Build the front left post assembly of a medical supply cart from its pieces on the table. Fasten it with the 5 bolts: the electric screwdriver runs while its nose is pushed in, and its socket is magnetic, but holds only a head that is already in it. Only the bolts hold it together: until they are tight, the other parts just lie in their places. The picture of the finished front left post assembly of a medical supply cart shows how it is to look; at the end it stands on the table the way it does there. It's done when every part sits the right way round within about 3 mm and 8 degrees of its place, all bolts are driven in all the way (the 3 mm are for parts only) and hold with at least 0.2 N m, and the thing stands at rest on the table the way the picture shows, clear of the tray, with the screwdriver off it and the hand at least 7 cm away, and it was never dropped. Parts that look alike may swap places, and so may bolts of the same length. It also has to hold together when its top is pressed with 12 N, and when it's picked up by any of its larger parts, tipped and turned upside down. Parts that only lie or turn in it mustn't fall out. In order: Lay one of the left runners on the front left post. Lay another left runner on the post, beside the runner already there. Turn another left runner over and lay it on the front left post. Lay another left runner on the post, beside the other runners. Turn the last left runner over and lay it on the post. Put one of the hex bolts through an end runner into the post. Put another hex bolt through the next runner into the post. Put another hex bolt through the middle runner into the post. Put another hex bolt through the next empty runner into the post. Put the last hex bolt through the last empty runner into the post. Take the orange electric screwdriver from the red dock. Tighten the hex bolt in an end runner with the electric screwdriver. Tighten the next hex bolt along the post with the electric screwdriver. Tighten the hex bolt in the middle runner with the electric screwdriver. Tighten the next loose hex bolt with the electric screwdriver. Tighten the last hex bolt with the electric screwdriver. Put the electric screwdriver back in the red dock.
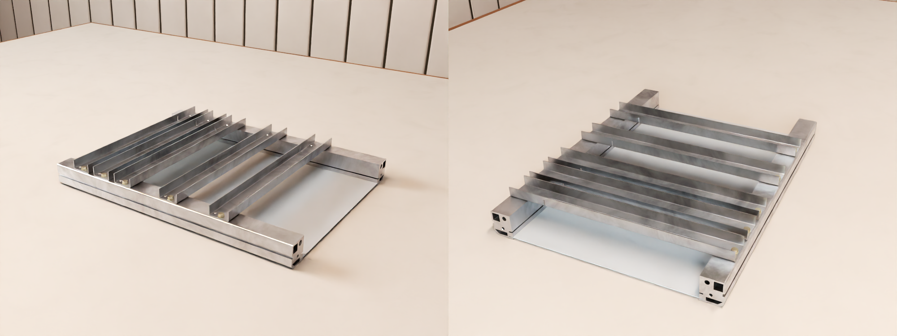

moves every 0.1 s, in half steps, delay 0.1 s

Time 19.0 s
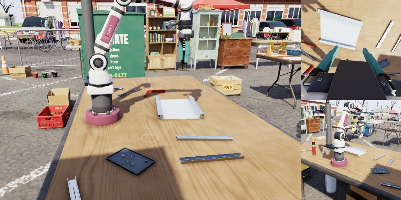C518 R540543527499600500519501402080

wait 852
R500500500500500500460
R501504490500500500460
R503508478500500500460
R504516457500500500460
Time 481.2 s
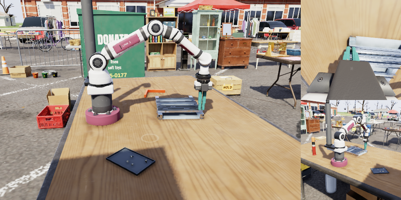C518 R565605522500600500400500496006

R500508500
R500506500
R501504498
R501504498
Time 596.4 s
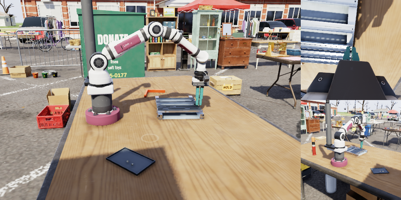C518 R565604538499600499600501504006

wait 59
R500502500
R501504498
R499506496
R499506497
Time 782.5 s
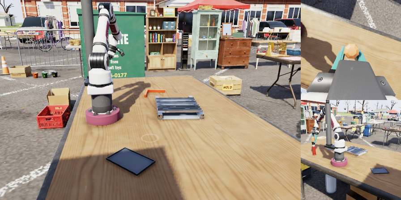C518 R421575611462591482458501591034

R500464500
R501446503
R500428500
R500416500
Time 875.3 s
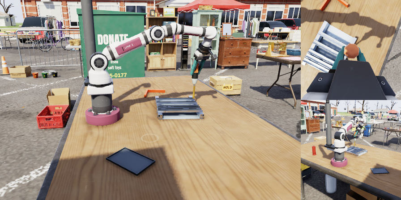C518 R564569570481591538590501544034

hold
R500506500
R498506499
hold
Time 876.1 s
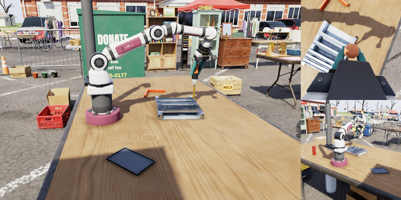C518 R564569570481591538590500544034

hold
hold
R500506500
hold
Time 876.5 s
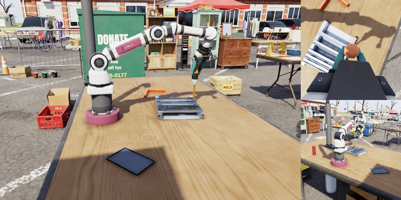C518 R564569570481591538590500544034

hold
R500506500
hold
R500506500
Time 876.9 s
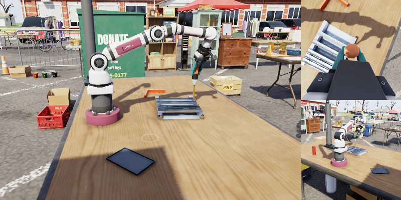C518 R564569570481591538590501544034

hold
R500506500
hold
hold
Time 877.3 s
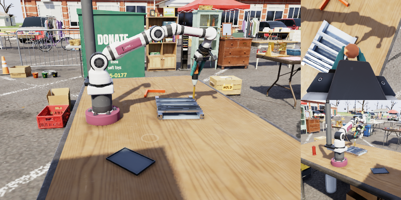C518 R564570570481591538590501544034

hold
R500506500
hold
hold
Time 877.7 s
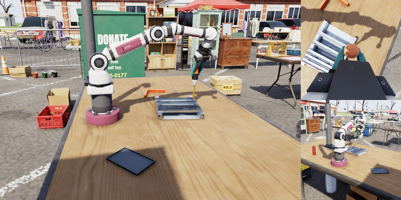C518 R564570570481591538590501544034

R500506500
hold
R502506501
hold
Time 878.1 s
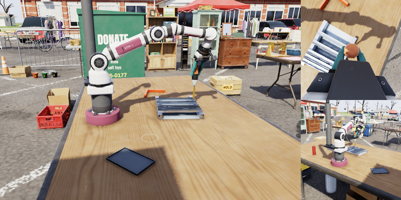C518 R564570570481591538590501544034

R502508501
hold
hold
R500506500
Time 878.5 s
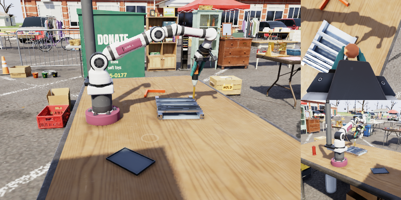C518 R564570570480591538590501544034

hold
hold
hold
hold
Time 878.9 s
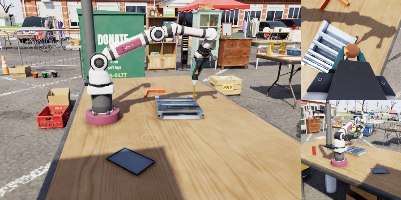C518 R564570570481591538590501544034

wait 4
R500504500
R500500500
R500492500
R500484500
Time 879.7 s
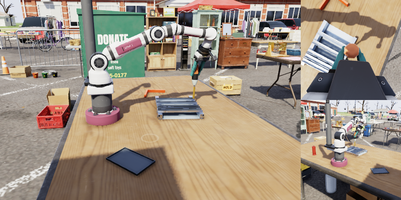C518 R564569570481591538590501544034

R490470503500498500500
R477458507500492500500
R453458513500486500500
R432460519500480500500
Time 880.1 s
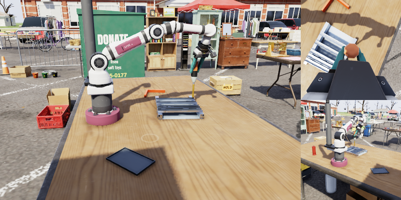C518 R559563571479591536587500549034

R413464525499474502500
R403468530499468502500
R398470531499466502500
R399472529501466503500
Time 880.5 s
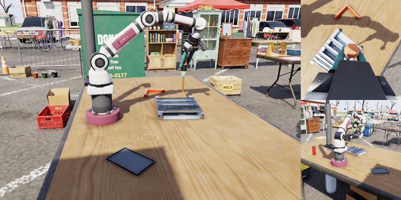C518 R543557576474591532577500563034

R400474527501468503500
R397476528499468502500
R395476529499466502500
R395476529499466502500
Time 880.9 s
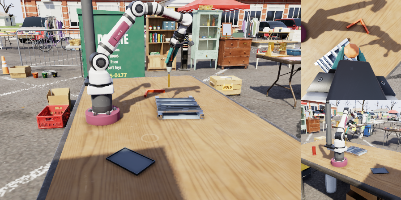C518 R521552582467591525561500579034

R397476530501466503500
R398476531501468503500
R394478531499468502500
R392480530499466502500
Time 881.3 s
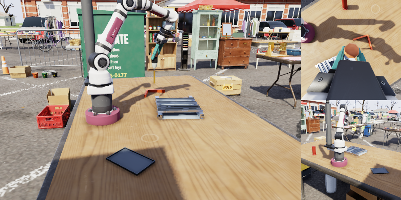C518 R500547588462591517541500591034

R392482530501466503500
R395484529501468503500
R392482530501468503500
R391482532499466502500
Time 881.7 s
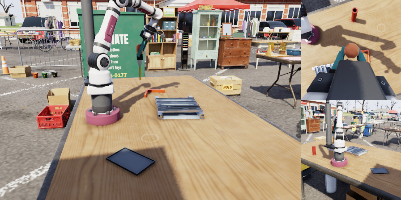C518 R477544595459591507518501598034

R393484533499466502500
R396486532501468503500
R397490530501468503500
R395492529501468503500
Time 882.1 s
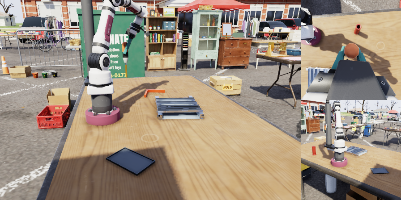C518 R455542601459591496494501600034

R396494532501468503500
R397492534501468503500
R405496531501470503500
R416506524501474503500
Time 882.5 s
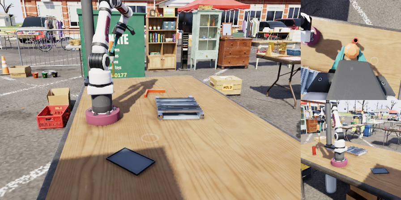C518 R433541608461591486470501595034

R439522517501482503500
R463536510501490503500
R482548504499496502500
R493558502
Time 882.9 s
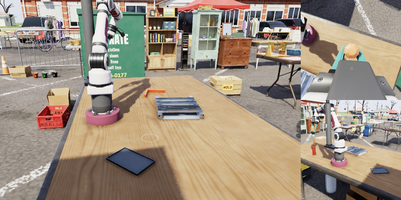C518 R422547611462591482459501591034

R500568500
R500574500
R501572498
R501566496
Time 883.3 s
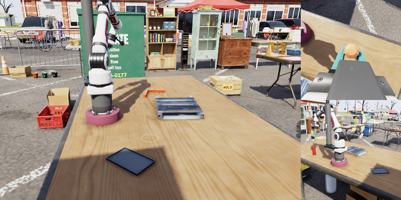C518 R421562611461590482459501591034

R503548499
R502532501
R500514500
hold
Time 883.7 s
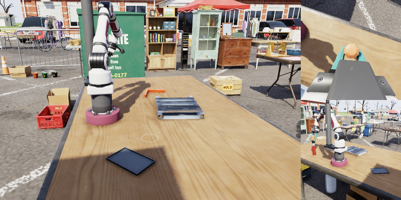C518 R421571610462591482459501591034

R500498500
hold
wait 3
R499502502
R499506502
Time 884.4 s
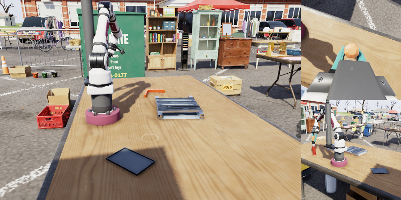C518 R421572610462591482459501591034

R499506502
R500506500
R502506501
R502508501
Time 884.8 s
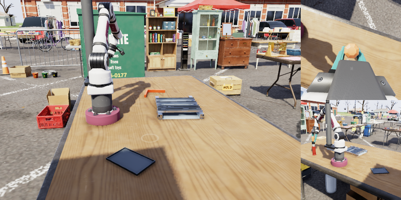C518 R421574610462591482459501591034

R502508501
R500508500500498500500
R500506500
R500498500500500500500
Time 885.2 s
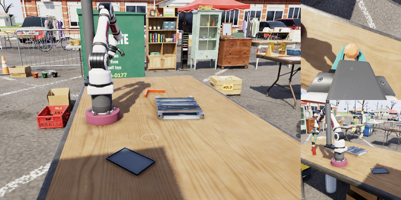C518 R421575611461590482459501591034

hold
hold
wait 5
R500500500500500500524
hold
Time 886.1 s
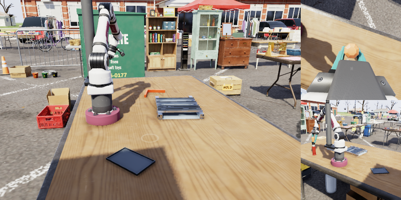C518 R421575611462591482459501591034

hold
hold
hold
R504496501
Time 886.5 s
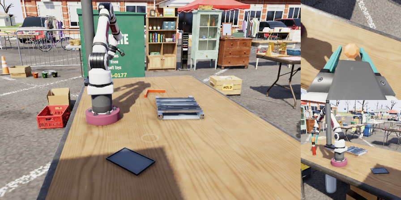C518 R421575611462591482459501591058

R509492503
R521482507
R528474512
R535466516
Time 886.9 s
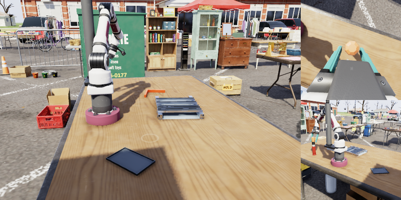C518 R424572612461590482459501591058

R538464517
R538464517
R534468518
R525474513
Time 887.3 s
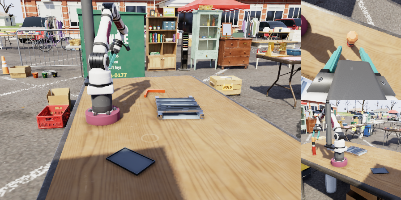C518 R432564615461590482459501591058

R518482508
R511492504
R504498501
R500500500
